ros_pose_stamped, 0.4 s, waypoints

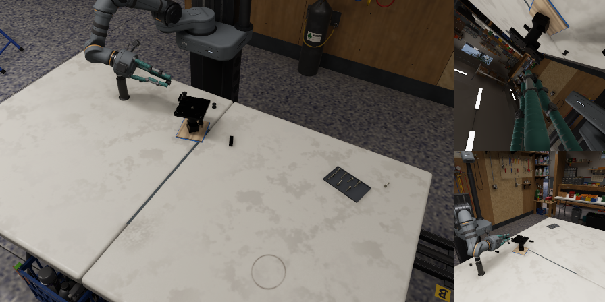R 487 96 194, -22 94 -25, -7 -27 -96, 23. Base. Camera 1535 865 1098, -64 -30 -71, -46 89 4
pose: {position: {x: 0.4872, y: 0.0963, z: 0.1944}, orientation: {x: -0.789, y: -0.042, z: 0.109, w: 0.604}}
gripper: {position: 0.0230}
base: {forward: 0.0000, left: 0.0000, turn_left: 0.000}

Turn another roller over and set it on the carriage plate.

pose: {position: {x: 0.5102, y: 0.1652, z: 0.1688}, orientation: {x: -0.712, y: -0.083, z: 0.092, w: 0.691}}
gripper: {position: 0.0000}
base: {forward: 0.0000, left: 0.0005, turn_left: 0.000}
